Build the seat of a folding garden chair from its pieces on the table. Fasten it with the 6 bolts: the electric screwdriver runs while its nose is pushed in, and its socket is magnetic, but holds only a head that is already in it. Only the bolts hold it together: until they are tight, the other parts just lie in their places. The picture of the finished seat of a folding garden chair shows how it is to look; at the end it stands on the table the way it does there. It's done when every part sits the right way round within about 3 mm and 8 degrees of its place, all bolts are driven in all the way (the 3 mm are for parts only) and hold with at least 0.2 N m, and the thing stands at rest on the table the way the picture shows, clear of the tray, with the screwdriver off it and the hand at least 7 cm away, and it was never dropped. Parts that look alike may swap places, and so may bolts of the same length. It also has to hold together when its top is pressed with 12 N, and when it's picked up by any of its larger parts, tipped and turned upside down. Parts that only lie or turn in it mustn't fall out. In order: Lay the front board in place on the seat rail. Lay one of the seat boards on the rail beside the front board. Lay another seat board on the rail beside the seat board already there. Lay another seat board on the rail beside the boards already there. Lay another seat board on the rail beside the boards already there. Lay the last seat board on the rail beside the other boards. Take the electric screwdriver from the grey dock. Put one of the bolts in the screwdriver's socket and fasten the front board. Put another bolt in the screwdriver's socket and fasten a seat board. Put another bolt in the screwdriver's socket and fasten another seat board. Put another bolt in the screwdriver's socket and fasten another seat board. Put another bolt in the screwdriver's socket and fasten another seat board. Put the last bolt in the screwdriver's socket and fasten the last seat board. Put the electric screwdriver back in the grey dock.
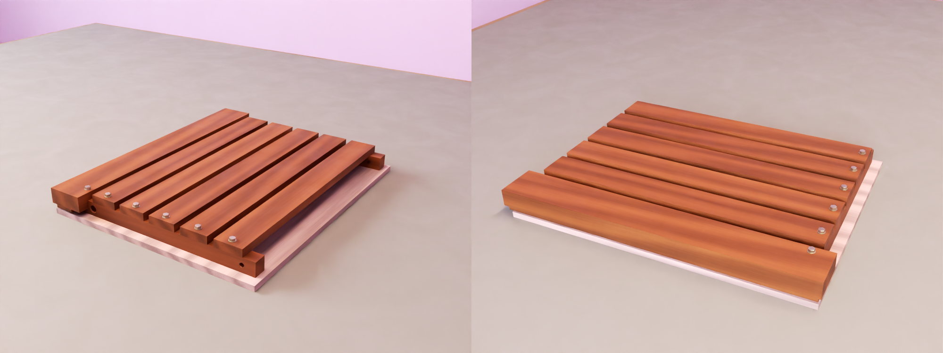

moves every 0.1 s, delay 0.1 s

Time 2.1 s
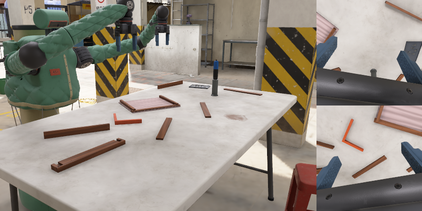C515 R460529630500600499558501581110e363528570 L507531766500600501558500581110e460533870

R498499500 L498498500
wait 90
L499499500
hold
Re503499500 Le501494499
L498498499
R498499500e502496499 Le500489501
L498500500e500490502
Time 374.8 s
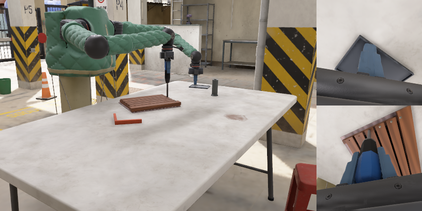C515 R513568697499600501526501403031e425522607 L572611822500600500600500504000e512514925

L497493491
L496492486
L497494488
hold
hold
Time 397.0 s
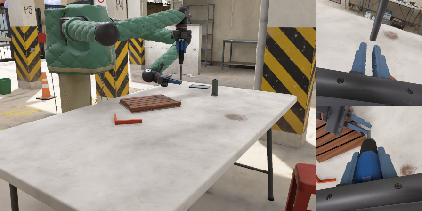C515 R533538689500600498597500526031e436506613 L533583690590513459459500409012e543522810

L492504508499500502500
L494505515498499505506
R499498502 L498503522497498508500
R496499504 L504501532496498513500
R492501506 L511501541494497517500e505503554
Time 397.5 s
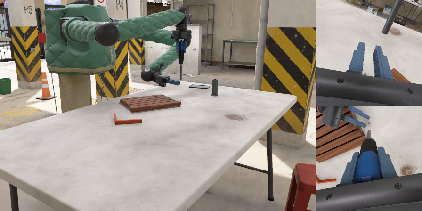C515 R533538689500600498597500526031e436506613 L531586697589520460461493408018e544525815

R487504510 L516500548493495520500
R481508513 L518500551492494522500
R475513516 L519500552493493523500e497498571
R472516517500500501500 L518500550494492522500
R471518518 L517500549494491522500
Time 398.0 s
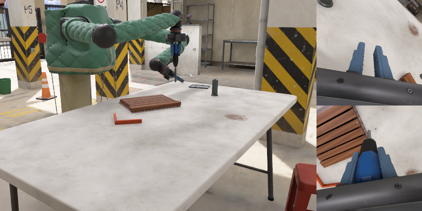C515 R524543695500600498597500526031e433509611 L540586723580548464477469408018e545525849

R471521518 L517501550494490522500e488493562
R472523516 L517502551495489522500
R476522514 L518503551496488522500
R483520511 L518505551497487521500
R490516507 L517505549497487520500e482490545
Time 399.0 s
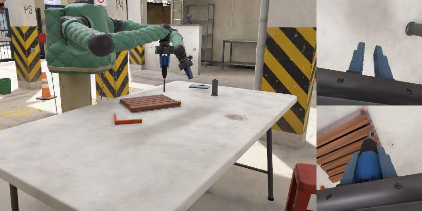C515 R509561705499600498597501526031e429519610 L559591776538591483548465419018e526516906

L515509548503484518500e490495516
L514511547504484517500
L515512546505484516500
L513514540505486514500
L509517531504489511500
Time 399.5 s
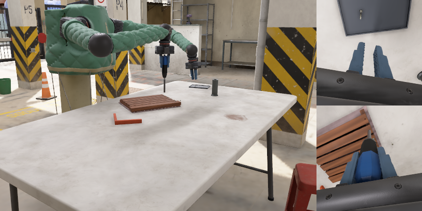C515 R509561705499600498597501526031e429520610 L568598801510599496577489437018e519514917

L505520521503493507500
L502520511502496503500
L499517504e505505492
L499512501
L499506500500500500500
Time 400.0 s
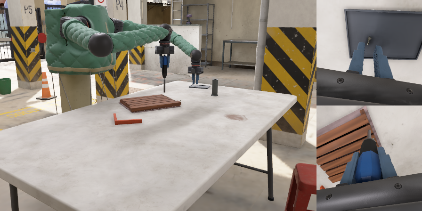C515 R509561705499600498597501526031e429520610 L570608809501600500583499444018e518517918

hold
hold
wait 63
L499498500500500500495
L498499500500501500500
L496500499500502500500
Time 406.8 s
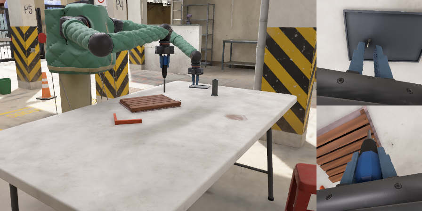C515 R509561705499600498597501526031e429519610 L571609809501600500583499444018e518517918

L496501499500502500500
L497502499
L498503500
L498503500
L499503500
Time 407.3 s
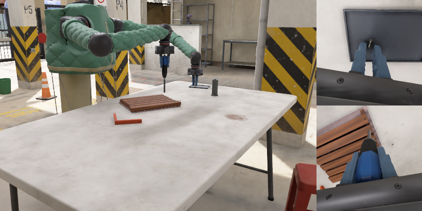C515 R509561705499600498597501526031e429519610 L570611809501600500582499442013e518518918

L499503500
L498503500
L498502500
L499498500
hold
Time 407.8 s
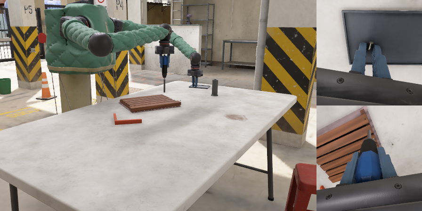C515 R509561705499600498597501526031e429519610 L570613809501600500582499442013e518518917

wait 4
L498498499500500500487
hold
hold
L499499500
hold
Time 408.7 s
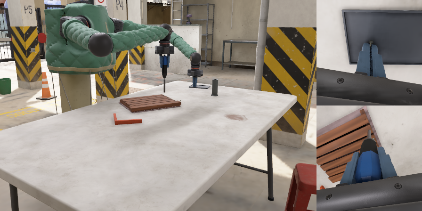C515 R509561705499600498597501526031e429519610 L570613809501600500582499442002e518518917

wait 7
R499496500 L499497500
R499493500 L499492500
R500488501 L498486499500501499500
R504481503 L496479496499503498500
R511477506 L495475491498505496500
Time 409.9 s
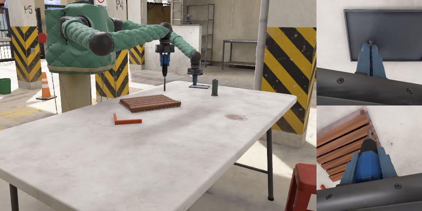C515 R510558705499600498597501526031e429519610 L569609809501600499581499442002e518518918

R519475510 L493474483497508493500
R526476513 L490478474495511490500
R531477515 L486483466494515487500
R531481515 L484488462494517485500e508502490
R527485513 L484491459494518483500
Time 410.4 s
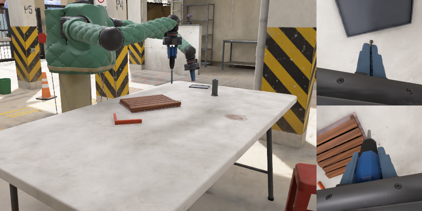C515 R523547712499600498597502526031e441513617 L564599796517598490566481427002e517516919

R521489510 L484492458494518482500
R514492507 L483492458495518482500
R508495504 L482493459497518481500
R503496501 L482494460498517480500e513511477
L482494459498516479500
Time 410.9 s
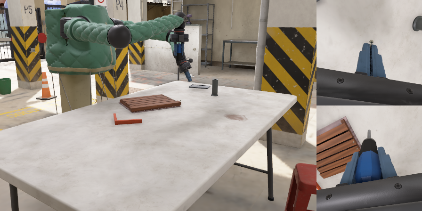C515 R532544716499600498597501526031e449511623 L557596775542587473530459414002e522519912

L482495458499515479500
L482498460500514479500
L482497460501514478500e516518466
L481497460501514477500
L482496461502512477500
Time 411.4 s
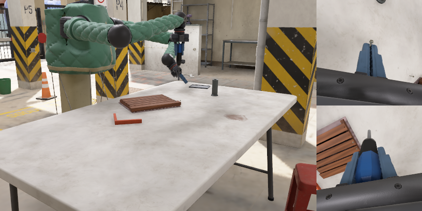C515 R532544716499600498597501526031e450510624 L548595754563567459489456411002e529527898

L482497461503511476500
L482499462504510476500e513519455
L481500461504509476500
L481500460504508476500
L481500461505506476500e509518447
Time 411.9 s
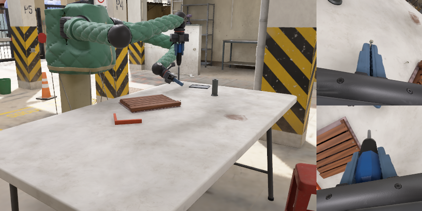C515 R532544716499600498597501526031e450510624 L539595733577539449456475414002e536537877

L483498465505505478500
L485494470504504481500
L489491478503503485500
L492489485502502489500
L496489492
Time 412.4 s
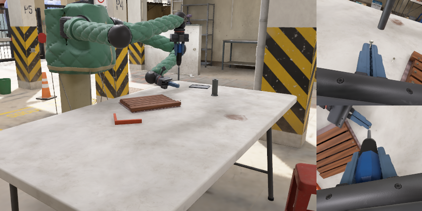C515 R532544716499600498597501526031e450510624 L532594718582515445445499417002e539543854

L498491498500500498500e503495494
hold
hold
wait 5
L499498500
L499495500500500501500
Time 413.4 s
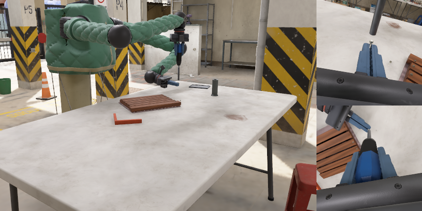C515 R532544716499600498597501526031e450510624 L531591716583513445444501417002e540542851

L500491500
L500490500
L499492500499500500500
L499495499
L500497499
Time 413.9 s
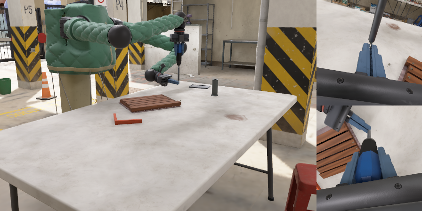C515 R532543716499600498597501526031e450510624 L532588717582514445444500417002e541540852

hold
L499498501
hold
L498498500
hold
L498498498
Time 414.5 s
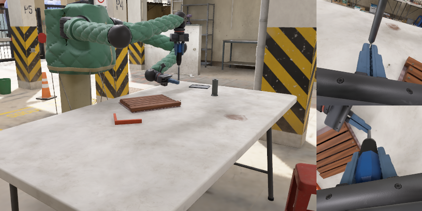C515 R532543716499600498597501526031e450510624 L532588716582514445444499417002e541540852

hold
L499497500
hold
L499498501
hold
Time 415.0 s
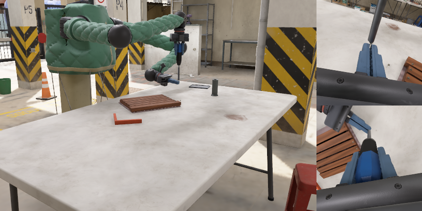C515 R532543716499600498597501526031e450510624 L532588716582514445444499417002e541540852

hold
hold
hold
hold
L499497501
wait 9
R498499500500509500500
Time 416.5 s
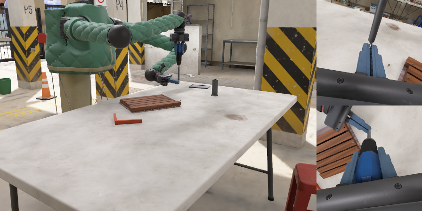C515 R532543716499600498597501526031e450510624 L532588717582514445444499417002e541540852

R498499500500523500500
R498499500500533500500
R498498500500536500500
R498498500500535500500
R498498500500535500500
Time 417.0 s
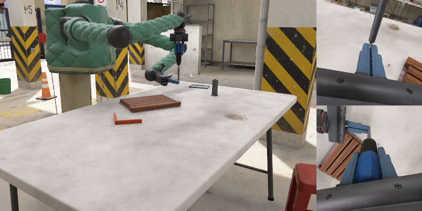C515 R532543716499600499598501478031e450510624 L532588717582514445444499417002e541540852

R498498500500536500500e500489499
R498498500500536500500e500480498
R499497499500535500500 Le500499499
R499498499500535500500 L499498501
R499497499499535499500
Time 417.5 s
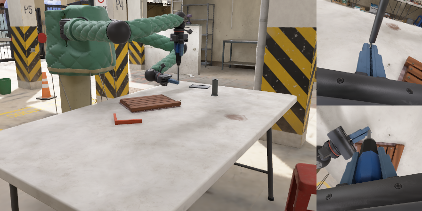C515 R532543716499600500564501423031e449505623 L532588717582514445444499417002e541541852

R498501500499535500500
R500497500500527500500
R500498500500512500500
hold
R498498501
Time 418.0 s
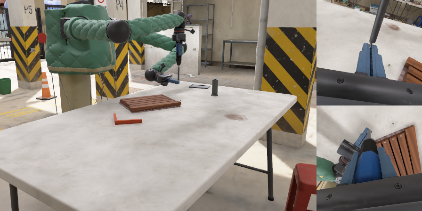C515 R532543716499600501526501403031e449504623 L532588717582514445445499417002e541540852

hold
hold
hold
L498498499
L497498499
hold
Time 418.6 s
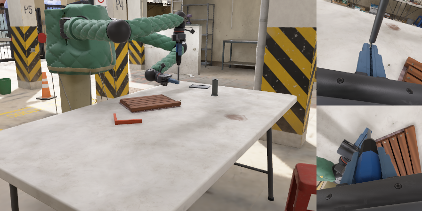C515 R532543717499600500526501403031e449504623 L532588717582514445445499417002e541540852

R499498500
L498498500
hold
hold
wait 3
R499497500500496499500
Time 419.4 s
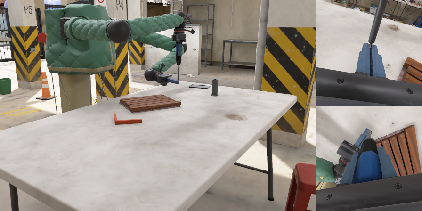C515 R532543717498600500526501403031e449504623 L531588717582513445445499417002e541540852

R499497500500483499500
R499497500500471499500
R499497500500466499500
R499497500500465500500
R499497500500464500500
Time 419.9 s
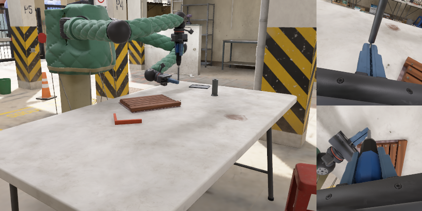C515 R531543716499600499563500422031e449504623 L531588717582513445445499417001e541540852

R498497500500464499500
R498497500500464499500
R499496500500464500500
R499497500500464500500
R499497500500465500500
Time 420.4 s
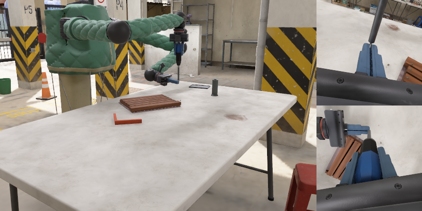C515 R531543716499600499597501477031e449505623 L531588717582513445445499417001e541540852

R499497500500465500500
R498497500500469500500
R498497500500482500500
R498497500500494500500
R499497500
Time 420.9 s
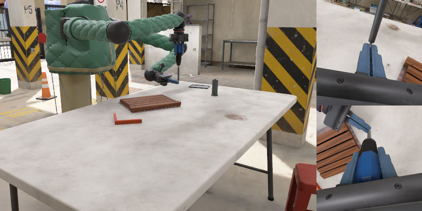C515 R531543716500600498597501526031e449505623 L531588717582513445444499417001e541541852

hold
hold
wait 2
L499497499
hold
hold
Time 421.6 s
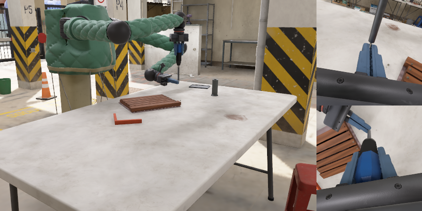C515 R532543715500600498597501525031e449505623 L531588716582514445445499417002e541540852

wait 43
L499499500500500500515
L499499500500500500510
hold
hold
hold
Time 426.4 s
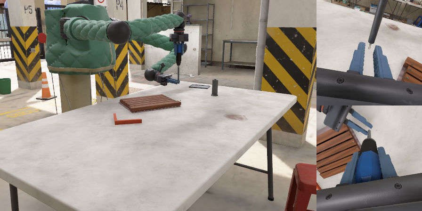C515 R532543716499600498597501525031e449505623 L531588716582514445445499417017e541540852

hold
hold
L499498500500500500505
hold
hold
L498500501
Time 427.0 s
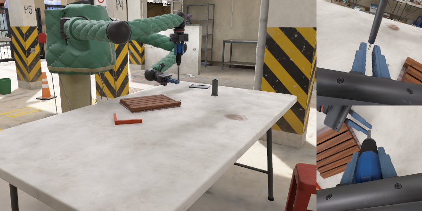C515 R532543716500600498597501525031e449505623 L531587716582514445445499417012e541540852

L497501502
L494503503
L491504504501500500500
R497498500 L486505503502501502500
R495499498 L479505500504501505500
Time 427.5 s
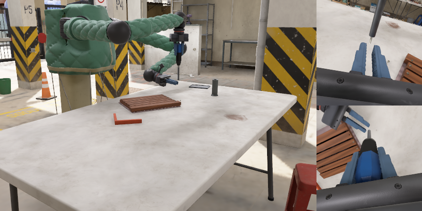C515 R532543716500600498597501525031e449505623 L529590718582515445444500417012e540542852

R490502495 L471504496506502508500e500502487
R482506491 L464503490509503511500
R473510487 L459504486511503514500
R466513484 L456507485512503516500
R464516483501500500500 L459510486512503516500e500502472
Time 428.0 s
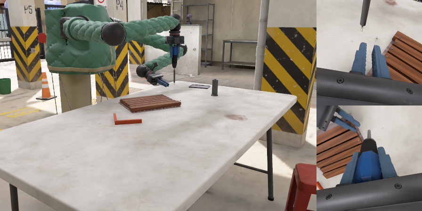C515 R523548711500600498597501525031e443507618 L512592714575538445441500419012e541543844

R467520485 L467514489510503513500
R474522488 L476517492506503509488
R482520493500500501500 L485519497503502505500
R490514497 L492517500502501502500
R496508500 L497511501501500501500
